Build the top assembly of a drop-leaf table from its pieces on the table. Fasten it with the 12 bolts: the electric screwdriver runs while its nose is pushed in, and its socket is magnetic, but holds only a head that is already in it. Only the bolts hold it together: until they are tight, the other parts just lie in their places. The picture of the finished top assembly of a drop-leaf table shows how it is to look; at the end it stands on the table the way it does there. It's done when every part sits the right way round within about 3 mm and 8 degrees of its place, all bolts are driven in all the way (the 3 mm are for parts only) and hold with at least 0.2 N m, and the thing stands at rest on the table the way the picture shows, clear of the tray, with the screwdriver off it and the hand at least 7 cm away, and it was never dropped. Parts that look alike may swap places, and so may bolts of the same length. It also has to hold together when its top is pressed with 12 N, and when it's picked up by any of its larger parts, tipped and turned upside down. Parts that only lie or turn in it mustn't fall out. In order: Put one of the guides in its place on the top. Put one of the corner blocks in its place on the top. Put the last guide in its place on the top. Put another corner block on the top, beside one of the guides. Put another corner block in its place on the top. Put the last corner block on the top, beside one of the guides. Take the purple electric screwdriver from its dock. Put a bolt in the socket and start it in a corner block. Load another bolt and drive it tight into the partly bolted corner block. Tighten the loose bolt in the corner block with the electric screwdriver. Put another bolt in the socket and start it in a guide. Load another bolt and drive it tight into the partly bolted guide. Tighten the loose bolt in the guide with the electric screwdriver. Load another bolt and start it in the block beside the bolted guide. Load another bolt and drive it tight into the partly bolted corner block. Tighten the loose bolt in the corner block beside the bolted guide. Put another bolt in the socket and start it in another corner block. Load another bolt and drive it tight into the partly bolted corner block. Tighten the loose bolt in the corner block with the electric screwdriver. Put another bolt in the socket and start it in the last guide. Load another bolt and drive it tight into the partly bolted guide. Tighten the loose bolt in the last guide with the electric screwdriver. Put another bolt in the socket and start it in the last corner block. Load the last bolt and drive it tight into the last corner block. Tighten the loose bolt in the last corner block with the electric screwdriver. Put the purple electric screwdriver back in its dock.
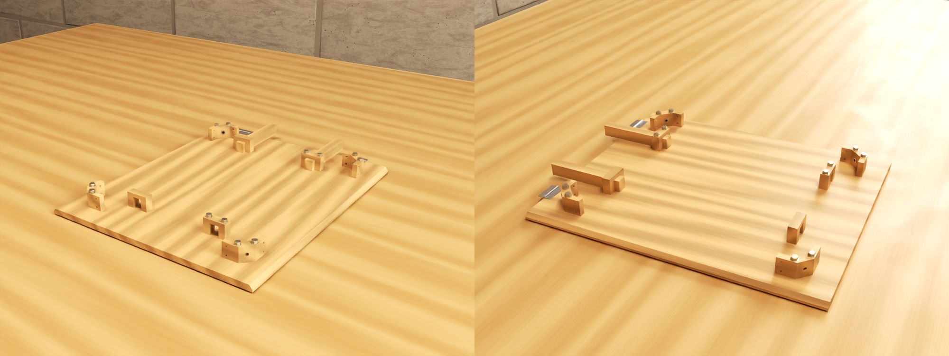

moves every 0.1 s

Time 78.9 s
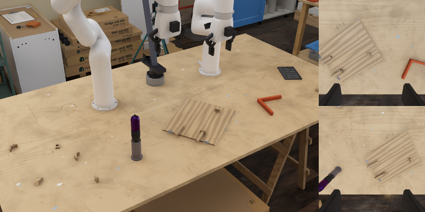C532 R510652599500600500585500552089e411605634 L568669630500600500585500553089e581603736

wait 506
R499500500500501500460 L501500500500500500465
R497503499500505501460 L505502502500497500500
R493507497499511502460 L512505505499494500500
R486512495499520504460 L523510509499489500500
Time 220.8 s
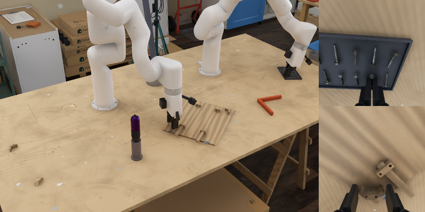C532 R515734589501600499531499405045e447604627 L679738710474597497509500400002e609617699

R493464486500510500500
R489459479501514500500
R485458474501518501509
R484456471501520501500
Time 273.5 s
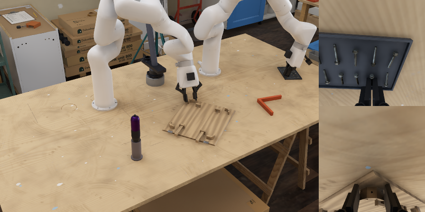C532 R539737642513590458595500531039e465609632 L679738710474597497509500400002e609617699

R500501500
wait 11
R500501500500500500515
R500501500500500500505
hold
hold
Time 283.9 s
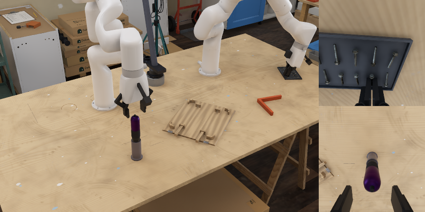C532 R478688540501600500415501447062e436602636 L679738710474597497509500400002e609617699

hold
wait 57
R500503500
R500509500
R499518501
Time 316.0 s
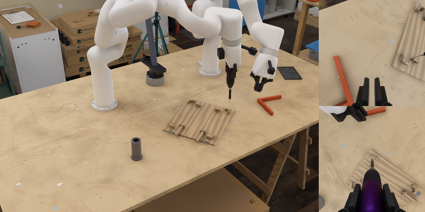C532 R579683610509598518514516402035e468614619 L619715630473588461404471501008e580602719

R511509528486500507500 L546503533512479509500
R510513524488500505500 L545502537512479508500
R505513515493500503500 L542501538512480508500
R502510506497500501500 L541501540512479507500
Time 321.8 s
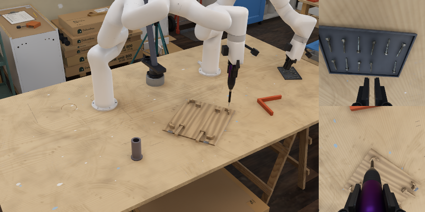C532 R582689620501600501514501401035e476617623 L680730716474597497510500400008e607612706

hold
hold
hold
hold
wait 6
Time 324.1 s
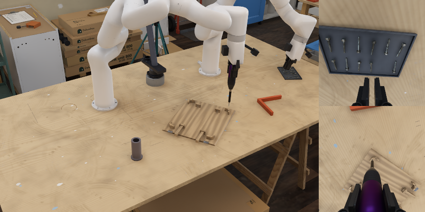C532 R582689620501600501514501401035e476617623 L680730716474597497510500400008e607612706

hold
hold
hold
hold
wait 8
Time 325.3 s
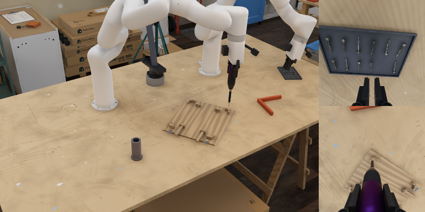C532 R582689620501600501514501401035e476617623 L680730716474597497510500400008e607612706

hold
hold
hold
hold
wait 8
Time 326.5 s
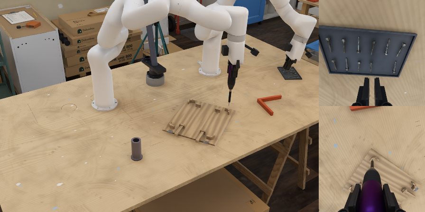C532 R582689620501600501514501401035e476617623 L680730716474597497510500400008e607612706

hold
hold
hold
hold
hold
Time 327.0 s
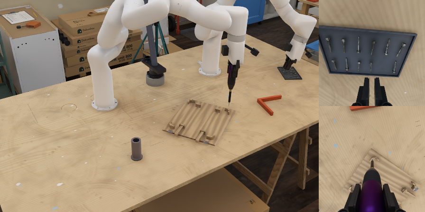C532 R582689620501600501514501401035e476617623 L680730716474597497510500400008e607612706

hold
hold
hold
hold
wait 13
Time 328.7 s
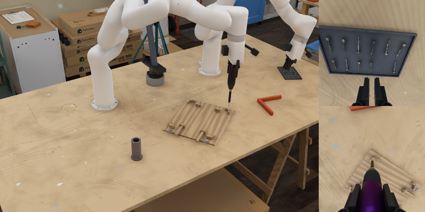C532 R582689620501600501514501401035e476617623 L680730716474597497510500400008e607612706

hold
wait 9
R500500500 L500501500
R498502500 L500505500
R497503500 L500510501
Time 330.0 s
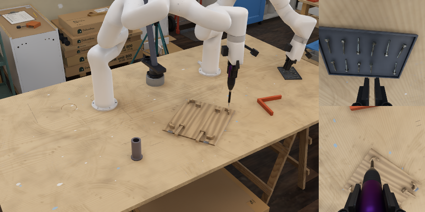C532 R582690620501600501514501401035e476617623 L680732716474597497510500400008e607613706

R497502500 L499513501
R499501501 L499513502
R500501500 L499510501
R500502500 L500507501
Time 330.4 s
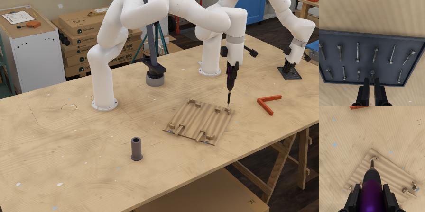C532 R582691620501600501514501401035e475617623 L679736716474596497510500400008e610615704

R500502499 L500505499
R500502500 L500504499
hold
R500501501 L500501500
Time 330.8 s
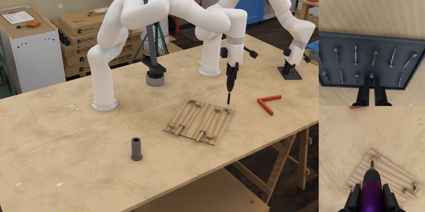C532 R582692620501600501513501401035e475617623 L679738716474596497510500400008e610615704

L500501500
R500501500 L500502500
hold
R500500500
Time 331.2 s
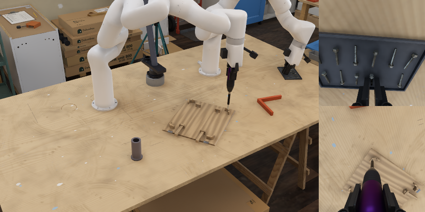C532 R582692620501600501514501401035e475617623 L679738716474596497510500400008e611615704

R500501500 L500501501
hold
hold
R501499500 L500501500500500500497
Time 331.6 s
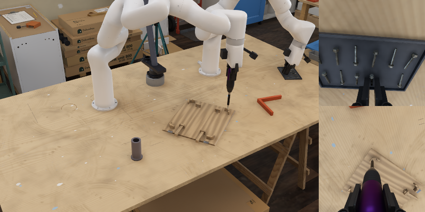C532 R582693620500600501514501401035e475617623 L679738716474597497510500400008e611615704

hold
hold
hold
L499501500
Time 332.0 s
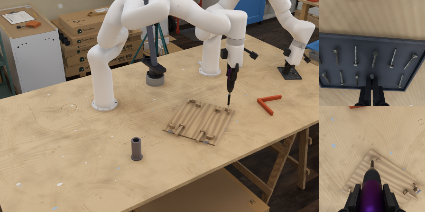C532 R582693620501600501514501401035e476617623 L680738716474597497510500400002e611615704

hold
hold
hold
hold
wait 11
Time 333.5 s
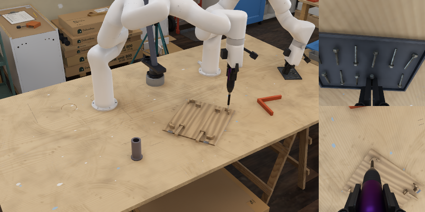C532 R582693620501600501514501401035e476617623 L679738716474597497510500400002e611615704

hold
hold
hold
hold
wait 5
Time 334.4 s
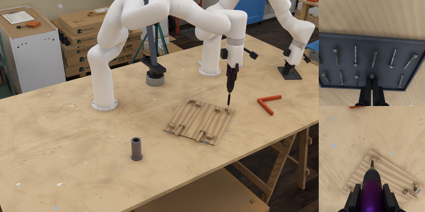C532 R582693620501600501514501401035e476617623 L679738716474597497510500400002e611615704

hold
hold
hold
hold
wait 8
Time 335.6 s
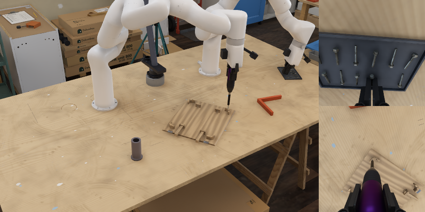C532 R582693620501600501514501401035e476617623 L679738716474597497510500400002e611615704

hold
hold
hold
hold
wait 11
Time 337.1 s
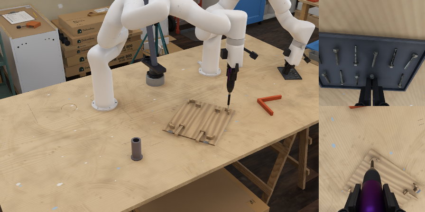C532 R582693620501600501514501401035e476617623 L679738716474597497510500400002e611615704

hold
hold
hold
hold
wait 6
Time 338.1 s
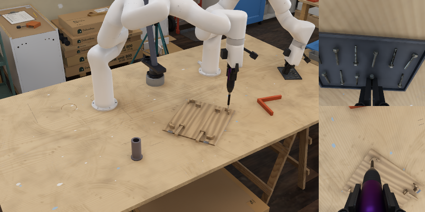C532 R582693620501600501514501401035e476617623 L679738716474597497510500400002e611615704

hold
hold
hold
hold
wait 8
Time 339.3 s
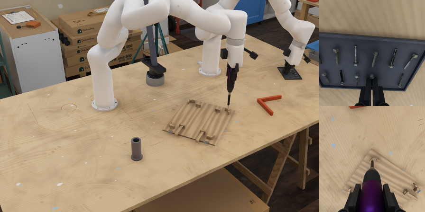C532 R582693620501600501514501401035e476617623 L679738716474597497510500400002e611615704

hold
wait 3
L500499500
R499501500 L500493500
R499503501 L499486498499501500500
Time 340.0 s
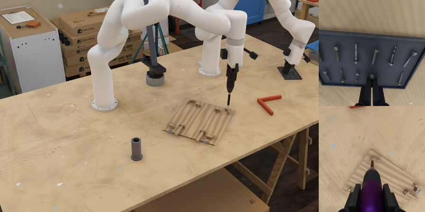C532 R582694620500600501514501401035e475617623 L679736716474596497510500400002e610615704

R500505501 L495478492496507499500
R501504501 L486476484492514499500
R500503500 L478476475488523498500
R500501500 L471481468485529498500
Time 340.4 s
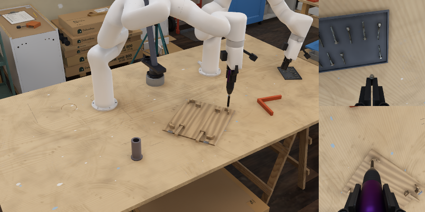C532 R582695620500600501514501401035e476617623 L672727709474596491485487402002e601609711

R500501500 L467484464483533497500
R500502500 L467488467483533496500
L468492466483532495500
R500501500 L468495463483532494500
